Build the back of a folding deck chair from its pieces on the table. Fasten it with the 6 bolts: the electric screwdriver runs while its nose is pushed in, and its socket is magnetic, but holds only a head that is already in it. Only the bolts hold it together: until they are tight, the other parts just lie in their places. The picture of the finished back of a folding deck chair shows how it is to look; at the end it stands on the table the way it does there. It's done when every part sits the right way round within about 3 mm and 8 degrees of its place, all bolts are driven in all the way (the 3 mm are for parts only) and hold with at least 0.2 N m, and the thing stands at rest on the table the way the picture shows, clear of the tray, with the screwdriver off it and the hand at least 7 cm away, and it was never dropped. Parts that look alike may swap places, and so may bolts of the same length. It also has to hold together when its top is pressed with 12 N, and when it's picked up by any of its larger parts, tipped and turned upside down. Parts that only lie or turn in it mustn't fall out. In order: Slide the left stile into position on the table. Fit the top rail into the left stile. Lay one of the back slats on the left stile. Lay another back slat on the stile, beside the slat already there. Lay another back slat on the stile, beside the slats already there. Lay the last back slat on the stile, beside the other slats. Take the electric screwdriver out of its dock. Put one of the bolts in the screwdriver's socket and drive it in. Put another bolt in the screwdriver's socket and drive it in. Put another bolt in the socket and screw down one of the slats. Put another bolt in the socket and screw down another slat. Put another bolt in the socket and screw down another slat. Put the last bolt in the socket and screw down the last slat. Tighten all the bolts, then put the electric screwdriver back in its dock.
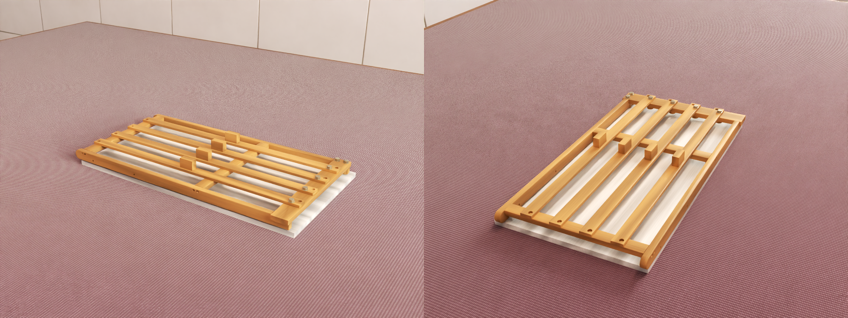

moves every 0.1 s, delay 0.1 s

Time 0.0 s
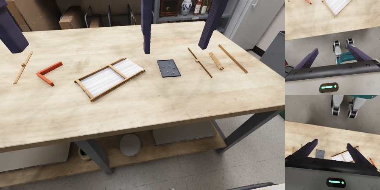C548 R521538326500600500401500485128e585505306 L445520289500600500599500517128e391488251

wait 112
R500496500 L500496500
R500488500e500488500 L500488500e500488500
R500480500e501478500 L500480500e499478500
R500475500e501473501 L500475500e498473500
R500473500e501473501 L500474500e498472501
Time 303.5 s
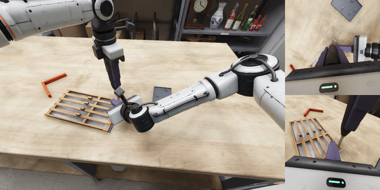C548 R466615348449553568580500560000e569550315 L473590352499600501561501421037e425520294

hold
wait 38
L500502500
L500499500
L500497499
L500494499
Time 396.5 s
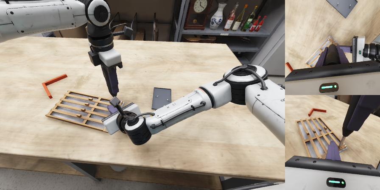C548 R464617340449553568580500560000e567556314 L472590344499600500561501421036e418518291

L499494500
L500489500
R502501500 L500481499
R504497501 L501476499e502486497
R506490503498501500500 L500471499
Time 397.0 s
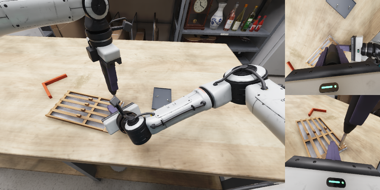C548 R464617340449553567580500560000e568555314 L471584343500600500561500420036e419515290

R510483505497504501500 L499466497
R516486509492512504500 L499464495
R523492512486521508500 L498462494e502482493
R528498514481528510500 L499461494
R529501514478532512514 L499461494
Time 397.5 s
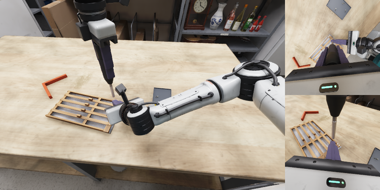C548 R473611344460561569591516539000e573554314 L471566341500600500561500421036e419506287

R529503514477535512507 L499462494
R530504513477535512500 L499462494e505482492
R529503512477534512500 L498465491
R529503511477534512497 L498470488
R528502511477534512500 L497480482
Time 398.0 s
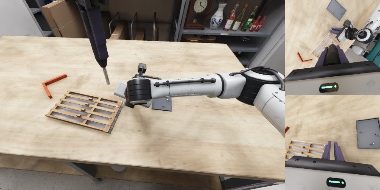C548 R489612352484582554585539465005e576558312 L470546337500600500561500421036e421497283

R528502511478534512505 L495489476
R527501510478534512500 L495496474e481494488
R526501510477534512500 L495500475
R525501510477534512500 L496502480
R523500511477534512500 L497501487
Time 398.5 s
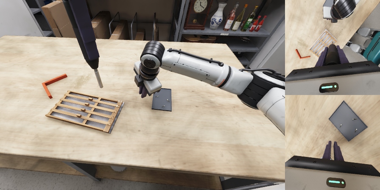C548 R504613357488597522534525409008e580560310 L468543324499600501561501421036e412495278

R522503511481529510500 L499500493
R520509510486521508500
R516512508492512504500
R510511506
R505508503500501500500
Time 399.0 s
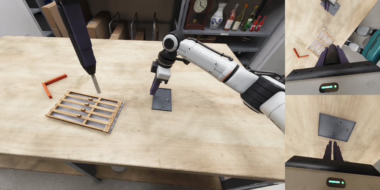C548 R514617362478598501492500400008e582562309 L467543322499600500561500421036e410495277

R503504501
hold
hold
hold
hold
hold
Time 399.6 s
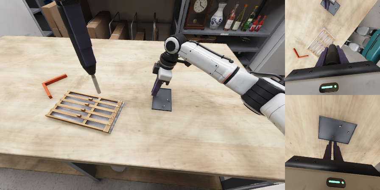C548 R516618363479598502492500400008e583563309 L467543322499600500561500421036e411495277

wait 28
R500500500500500501500
R501502500501499503500
R502504500501499505500
R503506500501499508500
R503507500500499509500
R502507500500499508500
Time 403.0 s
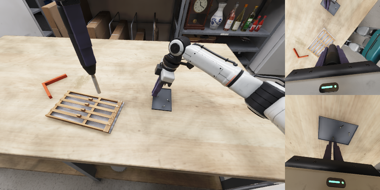C548 R517620363470595503493501400008e588566305 L467543322500600500561500421036e411495277

R501506500501499505500
R501506499
R500505500500500501500
R500505500
R500503500
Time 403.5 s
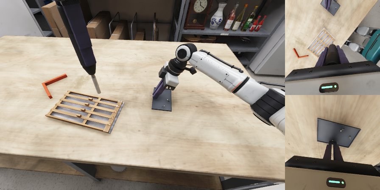C548 R517623363463593503494500400008e590568304 L467543322499600500561500421036e411495277

hold
R500503500500500500497
hold
hold
hold
R500503500500500499497
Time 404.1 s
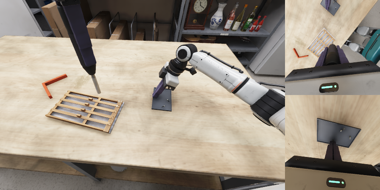C548 R517623363463593503494501400002e590568304 L467543322499600500561500421036e411495278

hold
hold
R500503500500500500504
hold
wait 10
R500501500500500500509e501497501
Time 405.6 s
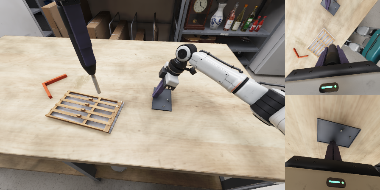C548 R517623363463593503494501400002e590568304 L467543322499600500561500421036e411495277

R500497500
R500488499501499499500
R500478498502498498500
R498477495507492496500
R496483489514483492509
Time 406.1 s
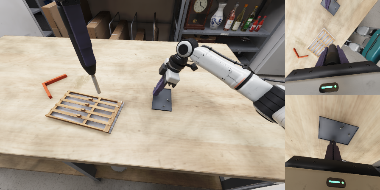C548 R517616362466594506500506400002e591564305 L467543322499600500561500421036e411495277

R494489485521474488500
R492493482527468486509
R489495480529465485500
R488495479530464484500
R487493479530464484500
